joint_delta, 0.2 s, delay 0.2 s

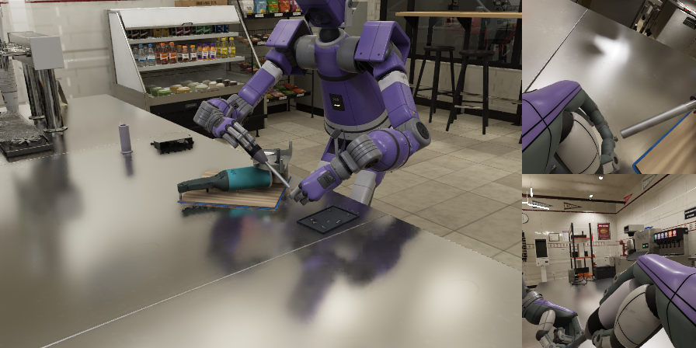R joints 78 13 -36 70 97 -49 -20, 617 83 184, -12 79 -59, 71 49 50, 29, tips 15 23 124, 24 67 126, 7 68 124, -10 43 55. L joints 59 35 -13 77 78 -66 22, 598 208 70, -11 -80 -59, -98 -2 21, 0, tips 18 -39 106, 19 -51 108, 6 -45 63, -10 -43 56. Torso joints 377. Base. Camera 1572 925 572, -72 -61 -34, -64 77 -2

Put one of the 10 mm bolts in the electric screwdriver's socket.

R498499499502499502500485t504530490i497483494m500488496r500501500 L500501500501500499502500t502488493i503511492m500501500r500501501 B500500500
